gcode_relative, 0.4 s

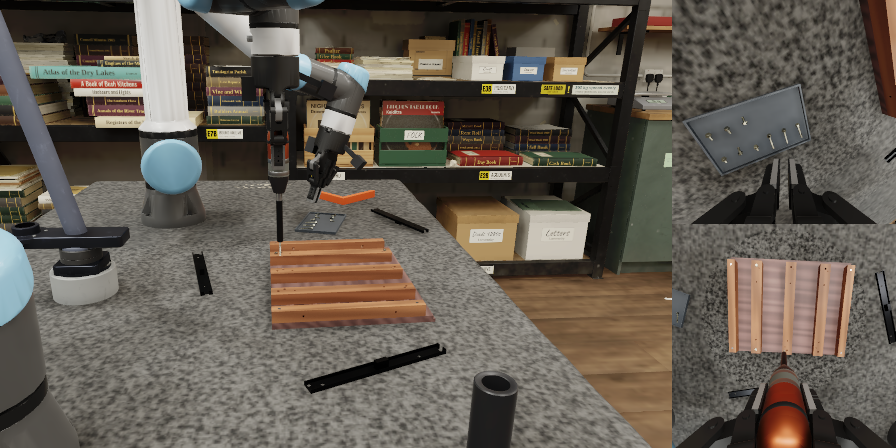R 321 17 234, 0 0 -100, 8 -100 0, 34. L 402 359 83, -32 -10 -94, -49 -83 26, 8. Camera 337 -841 379, 9 95 -30, 100 -9 1

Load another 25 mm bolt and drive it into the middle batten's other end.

T1 G91 G1 X-4.7 Y-5.9 Z-12.0 A0.0 B-0.3 C-3.6 S24.7
T2 G91 G1 X-4.0 Y3.0 Z-19.4 A11.0 B-3.8 C11.9 S9.0
